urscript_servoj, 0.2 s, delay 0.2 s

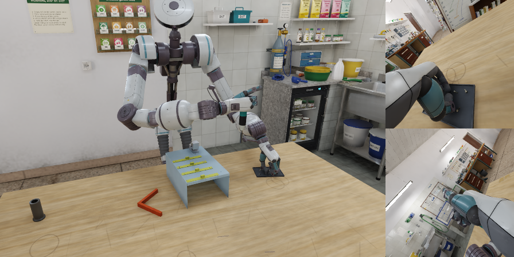R joints 65 20 -53 88 123 -37 23, 676 215 421, -54 84 3, 84 54 1, 0, tips 86 116 98, 32 52 87, 7 52 86. L joints 30 24 -15 93 6 -67 35, 735 317 2, 5 0 -100, -95 -30 -5, 0, tips 24 -45 133, 27 -71 135, 8 -54 92. Torso joints 530. Base. Camera 1755 -470 752, -88 30 -37, 33 94 -1
servoj([1.1299, 0.3467, -0.9292, 1.5354, 2.1447, -0.6526, 0.3980]) # right
rq_move(255) # right
set_thumb([0.086, 0.116, 0.098]) # right
set_index([0.032, 0.052, 0.087]) # right
set_middle([0.007, 0.052, 0.086]) # right
servoj([0.5161, 0.4249, -0.2547, 1.6306, 0.1042, -1.1702, 0.6181]) # left
rq_move(255) # left
set_thumb([0.024, -0.045, 0.133]) # left
set_index([0.027, -0.071, 0.135]) # left
set_middle([0.008, -0.054, 0.092]) # left
set_torso([0.530])
set_base([0.000, 0.000, 0.0000])

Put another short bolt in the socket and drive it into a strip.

servoj([1.1357, 0.3499, -0.9343, 1.5376, 2.1389, -0.6515, 0.4025]) # right
set_thumb([0.083, 0.118, 0.098]) # right
set_index([0.032, 0.054, 0.080]) # right
set_middle([0.007, 0.054, 0.079]) # right
servoj([0.5148, 0.4229, -0.2558, 1.6276, 0.1015, -1.1668, 0.6191]) # left
set_thumb([0.024, -0.050, 0.133]) # left
set_index([0.028, -0.066, 0.135]) # left
set_middle([0.009, -0.054, 0.092]) # left
set_base([0.000, 0.000, -0.0001])
